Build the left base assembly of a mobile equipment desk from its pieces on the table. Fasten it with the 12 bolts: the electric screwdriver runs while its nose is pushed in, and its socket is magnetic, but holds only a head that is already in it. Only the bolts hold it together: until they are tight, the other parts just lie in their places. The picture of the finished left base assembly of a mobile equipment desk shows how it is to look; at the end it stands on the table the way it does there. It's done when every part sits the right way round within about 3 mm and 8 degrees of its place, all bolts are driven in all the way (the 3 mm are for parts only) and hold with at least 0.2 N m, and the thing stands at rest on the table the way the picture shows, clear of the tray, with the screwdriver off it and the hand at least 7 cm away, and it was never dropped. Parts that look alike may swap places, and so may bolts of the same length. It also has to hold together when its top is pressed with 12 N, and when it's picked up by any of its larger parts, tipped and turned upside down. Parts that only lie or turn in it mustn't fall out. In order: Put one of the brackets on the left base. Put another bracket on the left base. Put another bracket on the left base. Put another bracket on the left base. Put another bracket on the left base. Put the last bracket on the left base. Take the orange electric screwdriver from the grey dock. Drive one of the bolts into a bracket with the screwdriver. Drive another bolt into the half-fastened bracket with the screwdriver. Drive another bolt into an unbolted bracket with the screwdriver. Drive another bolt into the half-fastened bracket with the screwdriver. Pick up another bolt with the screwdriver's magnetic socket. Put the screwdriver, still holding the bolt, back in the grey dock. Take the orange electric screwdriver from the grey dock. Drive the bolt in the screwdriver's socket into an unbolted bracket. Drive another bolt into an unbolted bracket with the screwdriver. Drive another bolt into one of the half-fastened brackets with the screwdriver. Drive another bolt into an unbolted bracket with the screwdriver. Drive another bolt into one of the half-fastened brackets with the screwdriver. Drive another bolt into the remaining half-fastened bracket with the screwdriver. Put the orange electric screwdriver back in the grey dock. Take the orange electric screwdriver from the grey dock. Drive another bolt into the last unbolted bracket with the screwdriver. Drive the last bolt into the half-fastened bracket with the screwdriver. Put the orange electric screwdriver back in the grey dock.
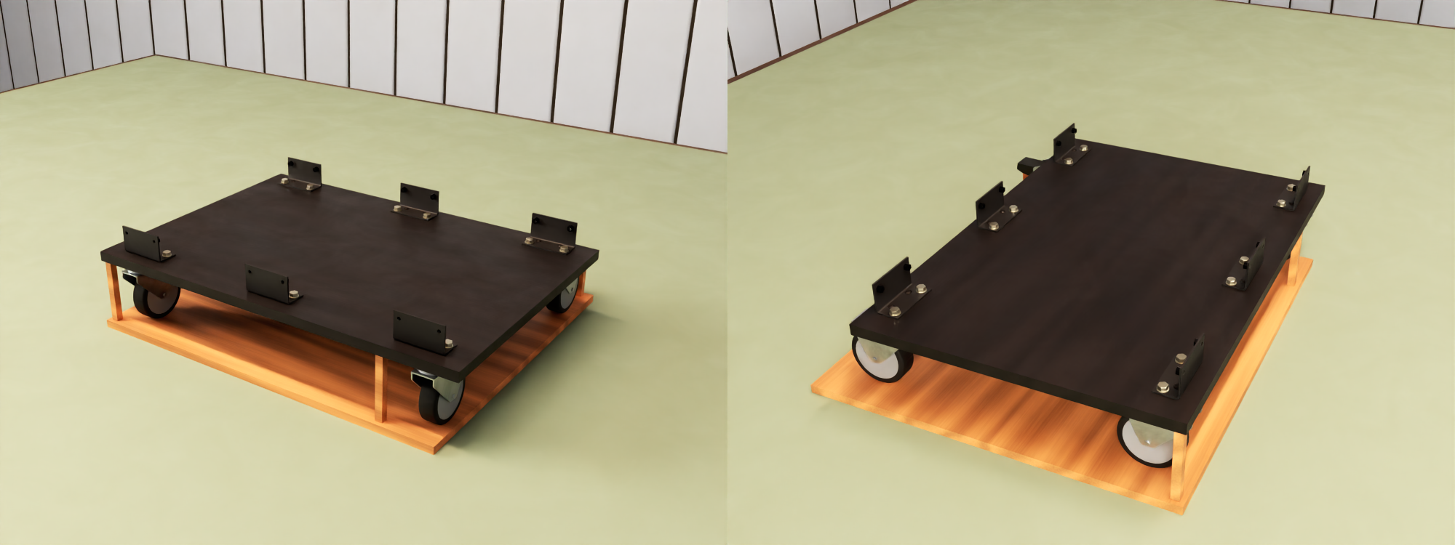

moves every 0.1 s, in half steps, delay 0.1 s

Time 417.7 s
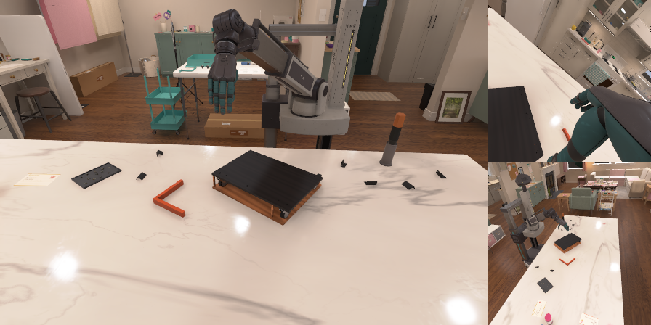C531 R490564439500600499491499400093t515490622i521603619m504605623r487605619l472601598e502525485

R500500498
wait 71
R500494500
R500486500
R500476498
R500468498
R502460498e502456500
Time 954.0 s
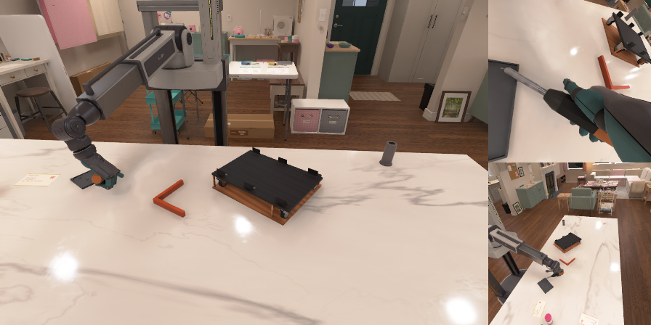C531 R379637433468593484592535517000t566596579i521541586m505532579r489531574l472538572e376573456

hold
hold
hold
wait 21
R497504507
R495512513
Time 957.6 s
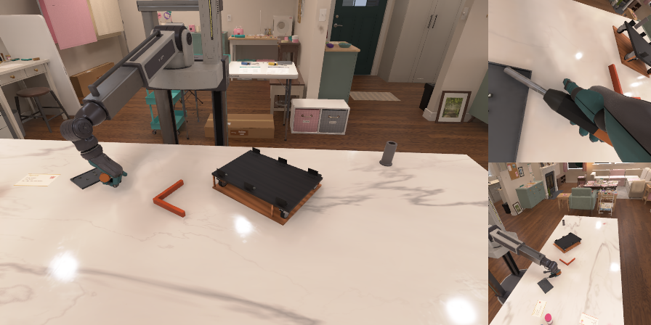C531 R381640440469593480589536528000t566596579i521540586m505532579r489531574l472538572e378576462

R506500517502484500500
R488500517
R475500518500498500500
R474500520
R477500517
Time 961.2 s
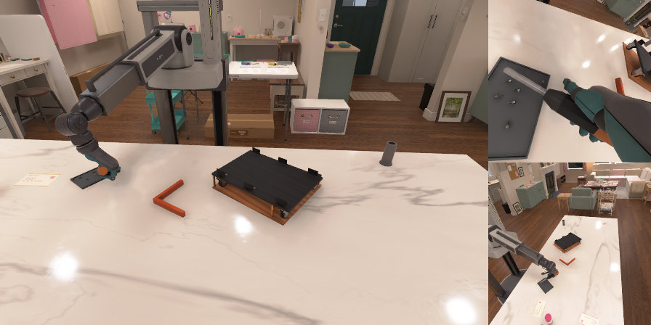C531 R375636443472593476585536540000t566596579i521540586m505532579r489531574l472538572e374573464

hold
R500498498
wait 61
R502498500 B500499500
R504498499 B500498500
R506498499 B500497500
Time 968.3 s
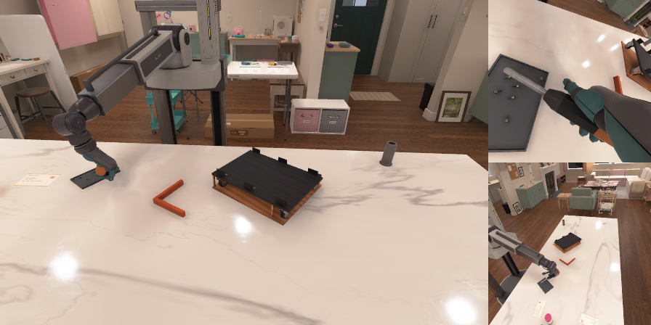C531 R375636441472593476585536540000t566596579i521540586m505532579r489531574l472538572e374572462

R516498498 B500491500
R518498498 B500490500
R520498498 B500489500
R524498497 B500488500
R524498497 B500487499
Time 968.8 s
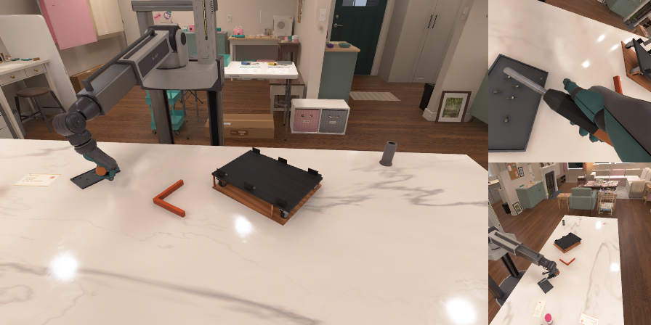C531 R375636441472593476585536540000t566596579i521540586m505532579r489531574l472538572e373572462

R524498499 B500486499
R526498498 B500486500
R528498498 B500485500
R530498497 B500485500
R528498498 B500484500
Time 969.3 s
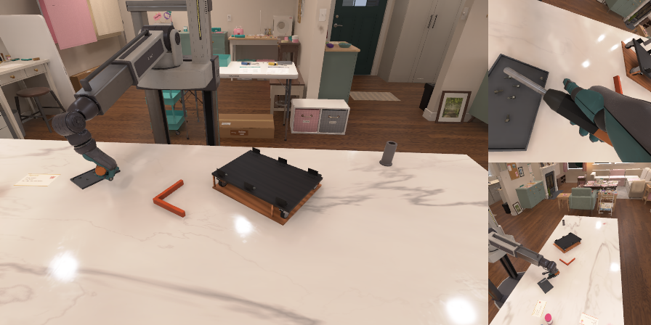C531 R375636441472593476585536540000t566596579i521540586m505532579r489531574l472538572e371572463

R530498497 B500484500
R532498497 B500484500
R532498497 B500483500
R532498497 B500483500
R532498495 B500483500
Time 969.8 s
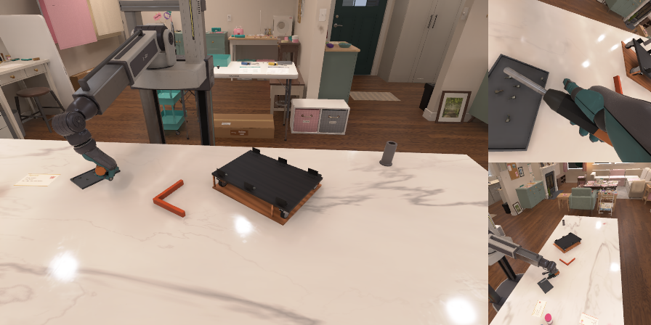C531 R375636441472593476585536540000t566596579i521540586m505532579r489531574l472538572e370572463

R532498497 B499483499
R532498497 B499482499
R530498497 B500483500
R532498497 B500483500
R532500497 B500483500
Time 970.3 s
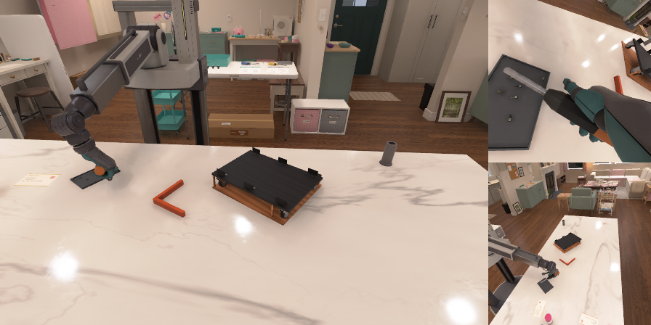C531 R374636441472593476585536539000t566596579i521540586m505532579r489531574l472538572e368572463

R530498497 B500484500
R530498497 B500484500
R530498497 B500484500
R528498496 B500485500
R526498496 B500485500
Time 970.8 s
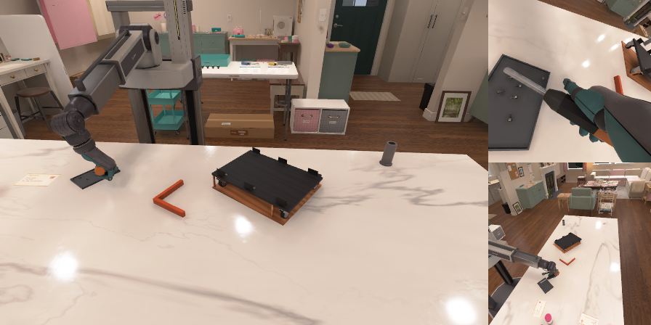C531 R374636441472593476585536539000t566596579i521540586m505532579r489531574l472538572e367572463

R526498498 B500486500
R524498499 B500486499
R524498497 B500487499
R522498497 B500488500
R522498497 B500489500
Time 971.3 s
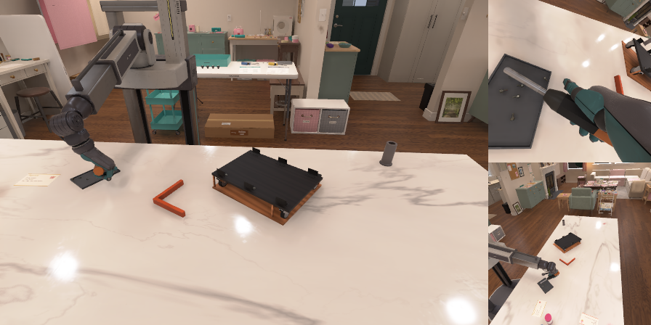C531 R373636441472593476585536539000t566596579i521540586m505532579r489531574l472538572e365572463

R518498498 B500490500
R516498498 B500491500
R514498499 B500491500
R514498499 B500492500
R512496499 B500494500
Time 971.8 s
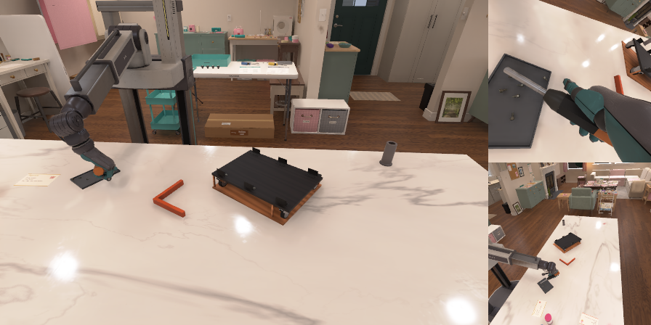C531 R373636441472593476585536539000t566596579i521540586m505532579r489531574l472538572e364572463

R510496500 B500495500
R506498499 B500496500
R504498499 B500497500
R502498500 B500498500
R502498500
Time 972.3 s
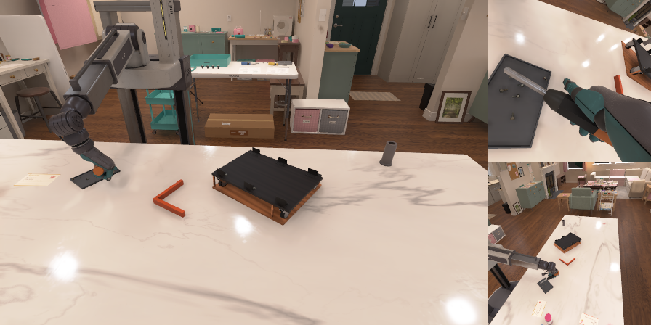C531 R373636441472593476585536539000t566596579i521540586m505532579r489531574l472538572e363572463

hold
hold
hold
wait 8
R498496498500498500500
R499492496500494500500
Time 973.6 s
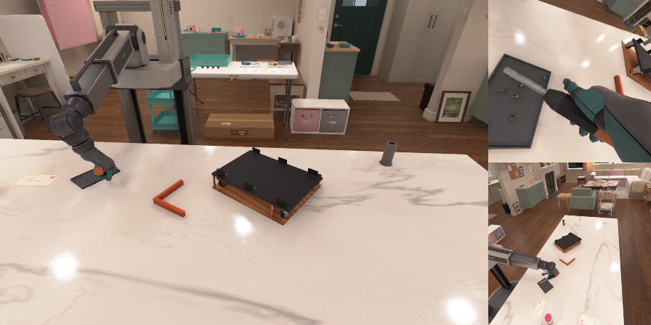C531 R373636441472593476585536539000t566596579i521540586m505532579r489531574l472538572e363572463

R500488492502488500500
R501486485502476500500
R499486478500468498500
R498490472500464498500
R493496471502462500500
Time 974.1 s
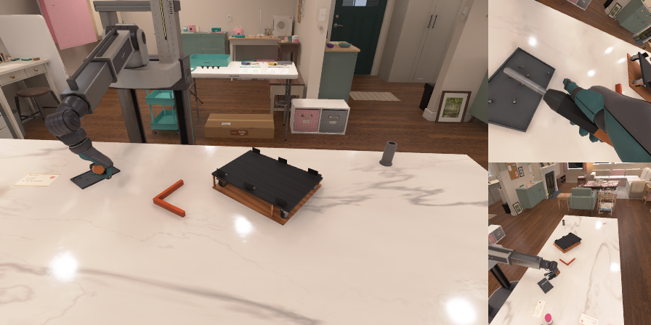C531 R374633437478593471575535556000t566596579i521540586m505532579r489531574l472538572e364570459

R490504474502462500500
R489508480502464500500
R492510492502470500500
R495510497500478500500
R495506497500488500500
